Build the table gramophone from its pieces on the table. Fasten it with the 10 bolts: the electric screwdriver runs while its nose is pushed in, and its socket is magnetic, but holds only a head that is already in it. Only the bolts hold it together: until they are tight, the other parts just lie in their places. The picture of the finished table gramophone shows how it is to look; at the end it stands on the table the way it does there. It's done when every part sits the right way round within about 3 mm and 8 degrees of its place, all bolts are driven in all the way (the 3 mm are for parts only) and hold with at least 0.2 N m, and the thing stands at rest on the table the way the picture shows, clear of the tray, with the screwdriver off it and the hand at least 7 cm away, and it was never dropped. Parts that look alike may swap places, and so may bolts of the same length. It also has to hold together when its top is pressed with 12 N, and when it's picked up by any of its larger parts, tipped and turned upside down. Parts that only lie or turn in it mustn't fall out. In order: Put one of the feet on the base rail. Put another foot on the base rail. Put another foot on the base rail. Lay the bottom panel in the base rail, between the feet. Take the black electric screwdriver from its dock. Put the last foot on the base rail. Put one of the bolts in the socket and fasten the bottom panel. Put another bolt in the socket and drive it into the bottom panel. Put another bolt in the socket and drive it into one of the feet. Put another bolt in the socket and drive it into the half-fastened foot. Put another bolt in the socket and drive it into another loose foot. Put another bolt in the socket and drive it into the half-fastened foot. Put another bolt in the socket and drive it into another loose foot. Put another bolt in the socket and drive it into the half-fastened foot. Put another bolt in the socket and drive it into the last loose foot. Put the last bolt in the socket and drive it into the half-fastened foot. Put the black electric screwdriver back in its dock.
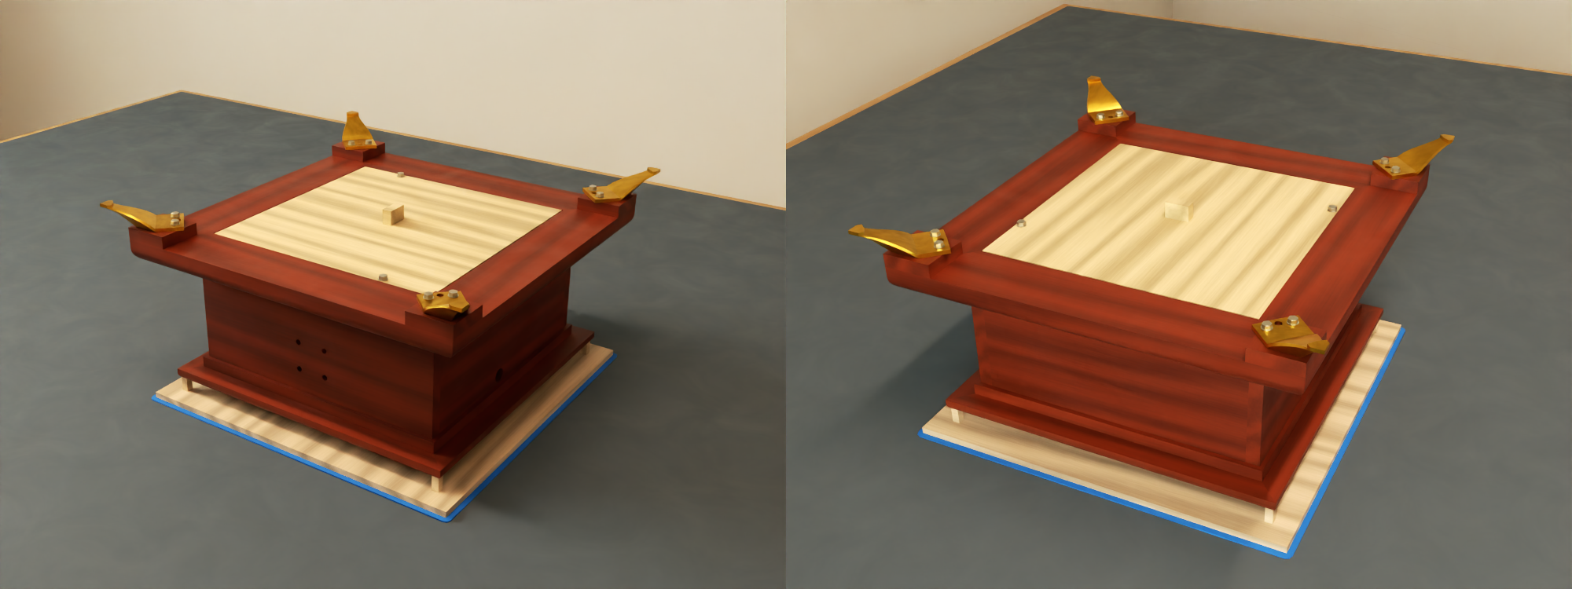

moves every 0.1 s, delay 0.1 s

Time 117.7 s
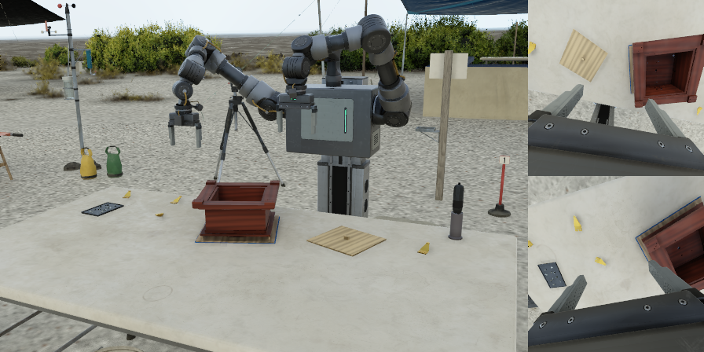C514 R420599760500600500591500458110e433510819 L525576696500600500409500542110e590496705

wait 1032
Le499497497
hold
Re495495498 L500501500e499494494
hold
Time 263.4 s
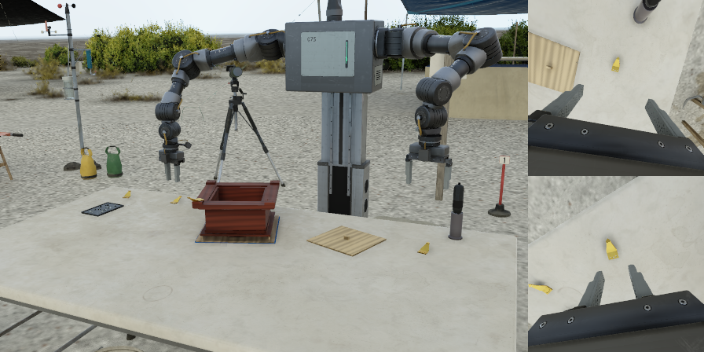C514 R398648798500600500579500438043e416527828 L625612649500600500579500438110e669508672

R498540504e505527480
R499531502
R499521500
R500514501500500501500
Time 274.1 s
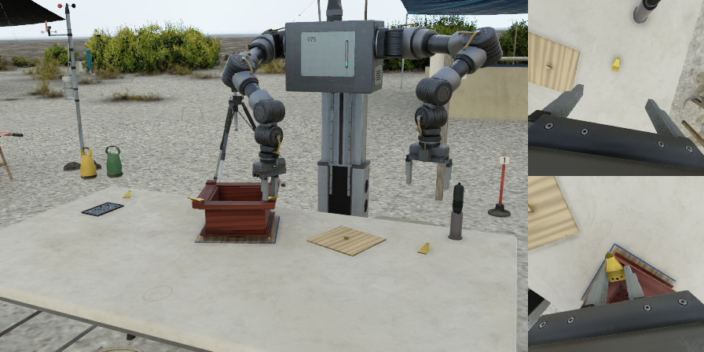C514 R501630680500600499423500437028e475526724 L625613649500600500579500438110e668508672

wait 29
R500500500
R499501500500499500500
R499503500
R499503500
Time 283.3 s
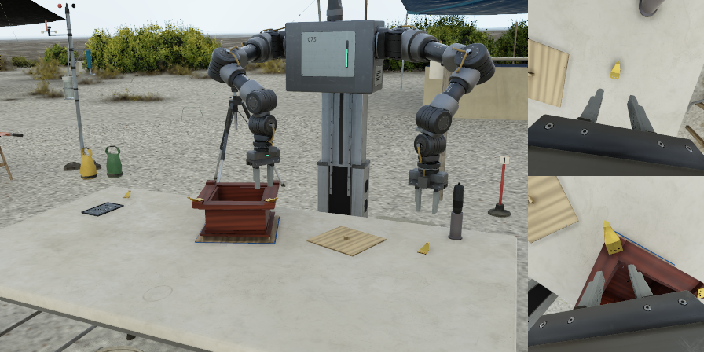C514 R494622693500600499417499444043e458520731 L625639650501600501579500438043e661524670

R473498549501510499500 L501550503e488539506
R474497549500510500500 L501545503
R475496549500510500500 L501537503
R473496549501511500500 L501530501
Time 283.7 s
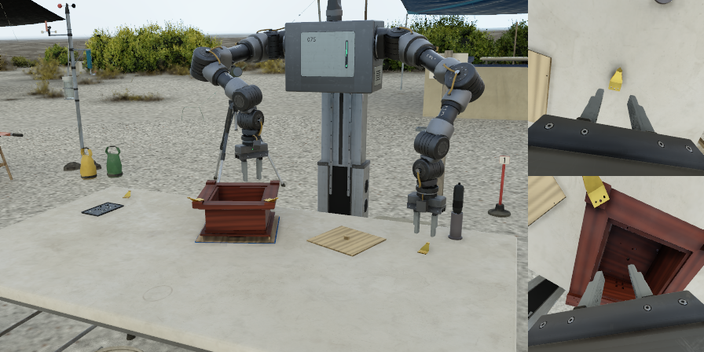C514 R484620712500600499410500456043e441519744 L626657651501600501579500438043e655538672

R471497549501511500500 L501521500
R471497549501510500500 L500513500
R471497549501510500500 L500506500
R472497549500510500500
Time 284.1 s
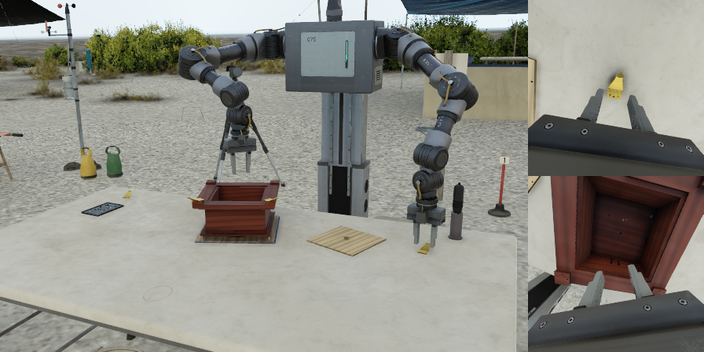C514 R472619732500600500405500470043e428519760 L626664651501600500579500438043e652543673

R472497549500510500500
R472497550500511500500e474494552
R471497550501511500500
R470497550501511500500
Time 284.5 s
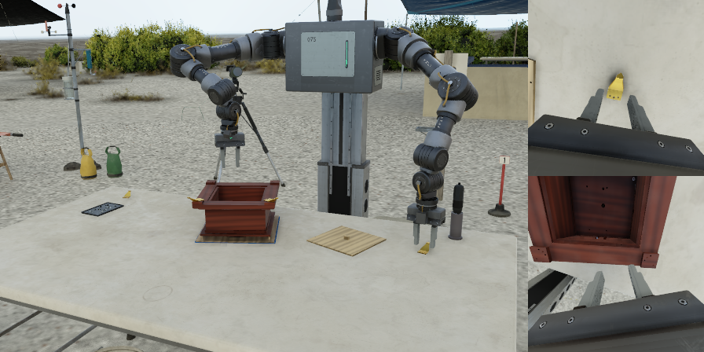C514 R461618752500600499401500484043e418517781 L626664651500600500579500438043e652542673

R471496549500510500500
R472495549500510500500
R472496549500510500500
R472497548500510500500
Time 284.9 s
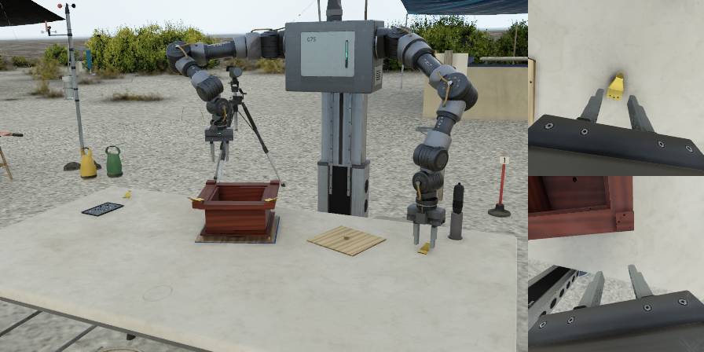C514 R450616771500600499400500498043e413515809 L626664651500600500579500438043e652542673

R472497548500510500500
R472497548501510500500
R473497548501511500500
R473498548500511500500
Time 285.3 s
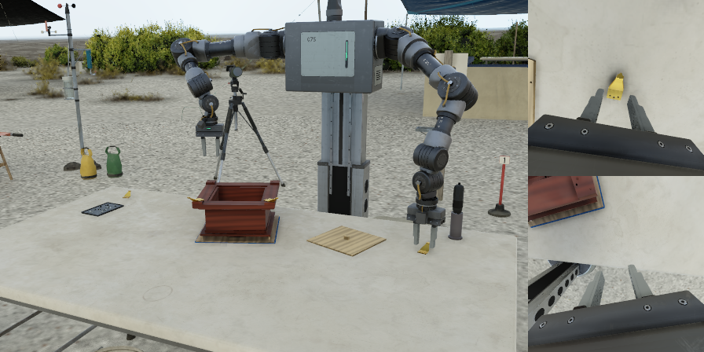C514 R439615791500600500401500512043e416511836 L626664651500600500579500438043e652542673

R473497548500510500500
R473496547500510500500
R473495546500510500500e526493552
R475496543500509500500
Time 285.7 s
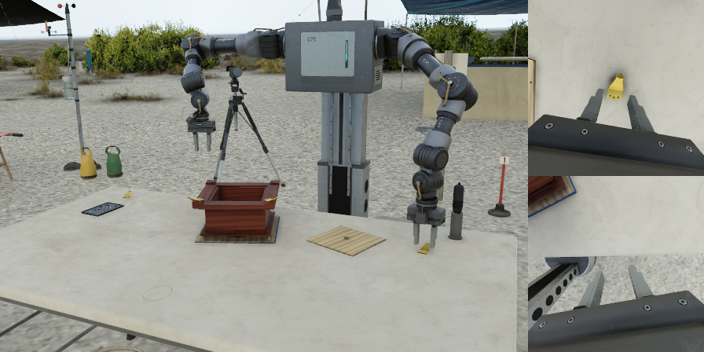C514 R429614810500600500404501527043e425507859 L626664651500600500579500438043e653543673

R481497533500507501500
R487498522501505501500e513498519
R493499510
R497500503
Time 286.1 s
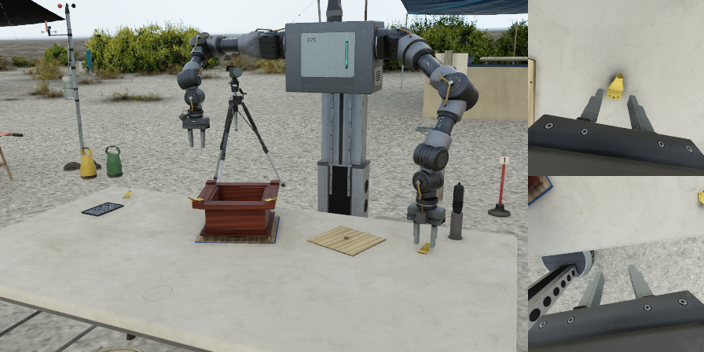C514 R423613820500600500406500533043e432507868 L626663651500600500579500438043e653542673

R499500500500500500500
R500500500
hold
hold
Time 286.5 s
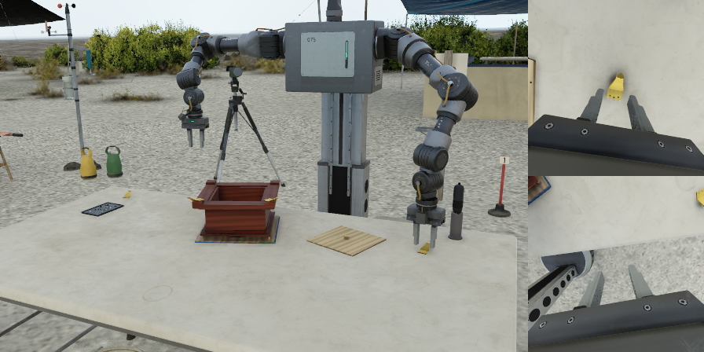C514 R423613820500600500406500533043e432507869 L626664651500600500579500438043e652543673

hold
hold
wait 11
L500502499
L499506499
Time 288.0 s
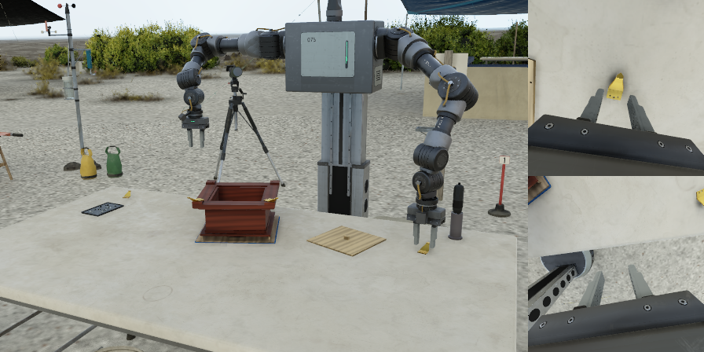C514 R423613820500600500406500533043e432507868 L626664651500600500579500438043e652543673

L498510500
L498511500
L499511499
L499508499500500501500
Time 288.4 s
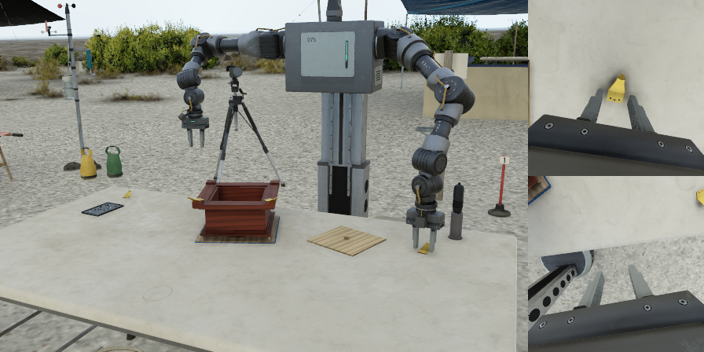C514 R423613820500600500406500533043e432507869 L625668651501600500579500438043e650546674

L500505500
hold
hold
L501501500500500500460
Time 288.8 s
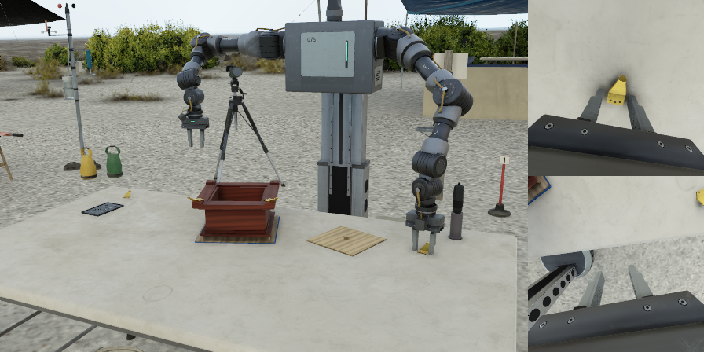C514 R423613820500600500406500533043e432507869 L625669650500600500579500438043e649547674

L500500500500500500460
L500500500500500500460
L500500500500500500467
hold
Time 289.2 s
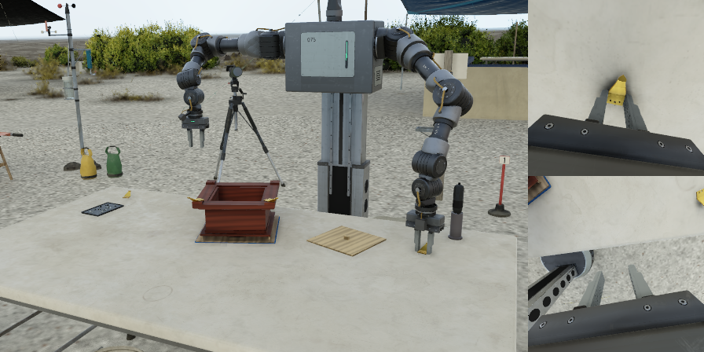C514 R423613820500600500406500533043e432507868 L625669651500600500579500438028e649547674

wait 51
L500496500
L500490500
L495481501500499500500
L488474504500498500500
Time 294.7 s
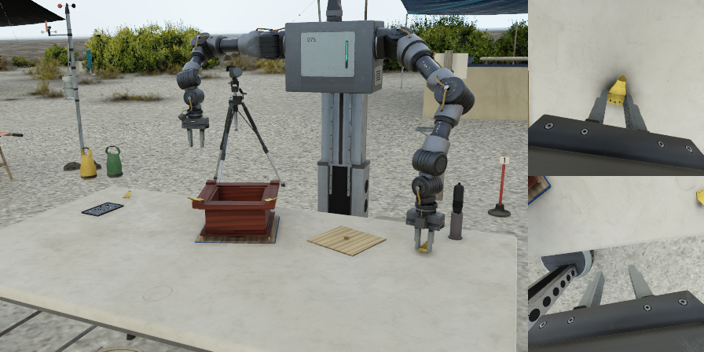C514 R423613820500600500406500533043e432507868 L625665651500600500579500439028e651544674

L477469508500497500500
L468467511500496500500
L459468513501496500500
L455469515501495500500
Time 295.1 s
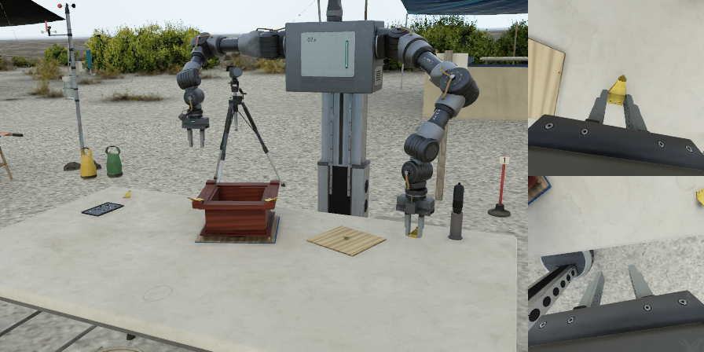C514 R423613820500600500406500533043e432507868 L613653655500600500582500443028e651537671

L454471515501495499500e477487490
L455471515500495499500
L456472516501495499500
L457473517501495500500
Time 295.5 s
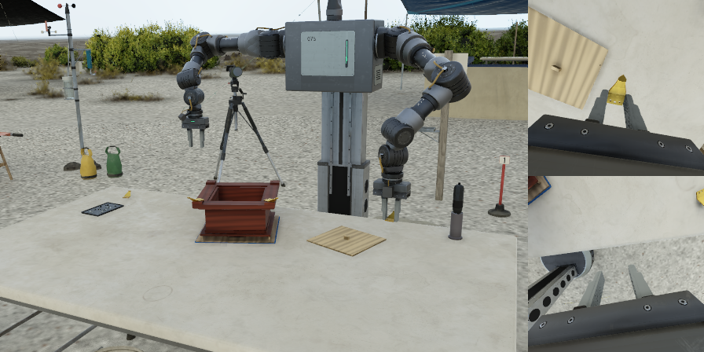C514 R423613820500600500406500533043e431506868 L595641661501600500586500448028e642533667

L456473516500495500500
L456472515500495500500
L456472515500494500500e463488493
L455472516501494500500
